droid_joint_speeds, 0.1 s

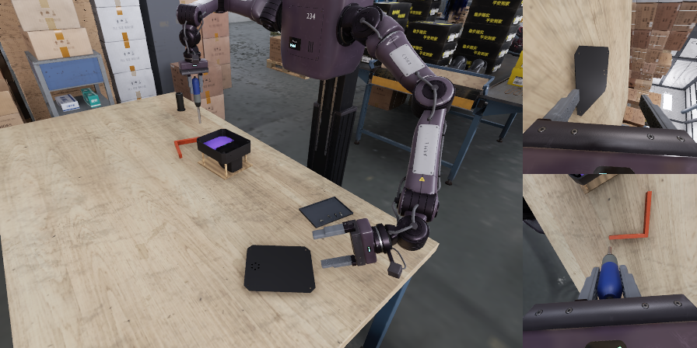R joints 126 76 -129 118 -82 5 54, 389 -356 993, 0 0 -100, 97 -25 0, 30. L joints 24 63 -64 46 16 61 -23, 529 496 842, 72 -62 -31, 23 -20 95, 96. Torso joints 771. Base. Camera 962 785 1394, -53 -64 -55, -78 63 1

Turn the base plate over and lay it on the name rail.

[0.00, 0.00, 0.00, 0.00, 0.00, 0.00, 0.00, 1.00, 0.06, -0.14, -0.05, -0.14, -0.04, 0.01, -0.06, 0.12, 0.000, 0.000, 0.000, 0.00]
